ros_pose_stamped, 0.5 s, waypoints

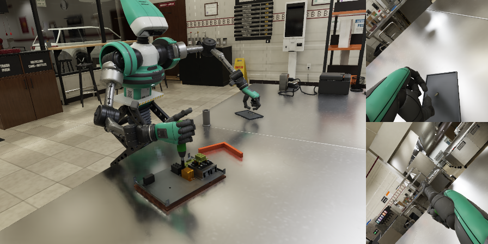R 617 -434 200, 49 87 6, 86 -50 11, 0, tips 66 95 80, 22 43 75, 5 41 74, -12 39 73, -29 45 75. L 585 284 29, 0 0 -100, -100 7 0, 4, tips 17 -33 106, 18 -61 108, 7 -44 74, -10 -40 66, -21 -39 60. Base. Camera 1034 -1159 484, -51 80 -32, 85 52 -6
right_pose: {position: {x: 0.6166, y: -0.4345, z: 0.2002}, orientation: {x: -0.573, y: -0.378, z: -0.648, w: 0.329}}
right_gripper: {position: 0.0000}
right_thumb: {thumb_x: 0.0657, thumb_y: 0.0950, thumb_z: 0.0801}
right_index: {index_x: 0.0219, index_y: 0.0428, index_z: 0.0751}
right_middle: {middle_x: 0.0048, middle_y: 0.0409, middle_z: 0.0741}
right_ring: {ring_x: -0.0117, ring_y: 0.0393, ring_z: 0.0730}
right_little: {little_x: -0.0287, little_y: 0.0447, little_z: 0.0747}
left_pose: {position: {x: 0.5848, y: 0.2842, z: 0.0292}, orientation: {x: 0.683, y: -0.731, z: 0.001, w: 0.002}}
left_gripper: {position: 0.0040}
left_thumb: {thumb_x: 0.0174, thumb_y: -0.0333, thumb_z: 0.1062}
left_index: {index_x: 0.0181, index_y: -0.0608, index_z: 0.1078}
left_middle: {middle_x: 0.0067, middle_y: -0.0436, middle_z: 0.0738}
left_ring: {ring_x: -0.0097, ring_y: -0.0402, ring_z: 0.0660}
left_little: {little_x: -0.0214, little_y: -0.0388, little_z: 0.0598}
base: {forward: 0.0000, left: 0.0000, turn_left: 0.000}

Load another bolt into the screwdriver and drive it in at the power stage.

right_pose: {position: {x: 0.6166, y: -0.4347, z: 0.2002}, orientation: {x: -0.574, y: -0.377, z: -0.648, w: 0.330}}
right_thumb: {thumb_x: 0.0645, thumb_y: 0.0952, thumb_z: 0.0804}
right_index: {index_x: 0.0222, index_y: 0.0441, index_z: 0.0719}
right_middle: {middle_x: 0.0048, middle_y: 0.0422, middle_z: 0.0705}
right_ring: {ring_x: -0.0116, ring_y: 0.0407, ring_z: 0.0706}
right_little: {little_x: -0.0288, little_y: 0.0448, little_z: 0.0740}
left_pose: {position: {x: 0.5732, y: 0.2904, z: 0.0308}, orientation: {x: 0.891, y: -0.453, z: -0.001, w: 0.002}}
left_gripper: {position: 0.0047}
left_thumb: {thumb_x: 0.0174, thumb_y: -0.0331, thumb_z: 0.1062}
left_index: {index_x: 0.0176, index_y: -0.0604, index_z: 0.1076}
left_middle: {middle_x: 0.0066, middle_y: -0.0436, middle_z: 0.0739}
left_ring: {ring_x: -0.0098, ring_y: -0.0400, ring_z: 0.0660}
left_little: {little_x: -0.0213, little_y: -0.0388, little_z: 0.0599}
base: {forward: 0.0000, left: -0.0002, turn_left: 0.000}
